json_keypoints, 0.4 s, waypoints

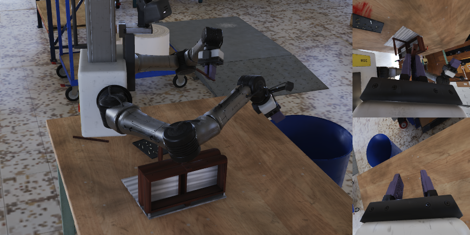R 608 -333 297, 65 22 -73, 5 -97 -24, 42. L 434 40 285, -12 -65 -76, 81 -50 30, 7. Base. Camera 35 -2001 1174, 11 88 -46, 99 -12 2
{"right": {"points": [530.5, -358.9, 384.8, 606.7, -302.4, 305.0, 610.0, -362.6, 289.7]}, "left": {"points": [447.7, 117.7, 375.7, 444.9, 33.5, 289.1, 422.9, 47.1, 280.9]}, "base": [0.0, 0.0, 0.000]}

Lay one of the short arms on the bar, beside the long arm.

{"right": {"points": [546.9, -422.8, 356.5, 632.0, -377.1, 278.8, 623.5, -435.8, 259.9]}, "left": {"points": [447.9, 118.0, 375.5, 442.1, 35.5, 287.9, 425.9, 45.6, 281.8]}}
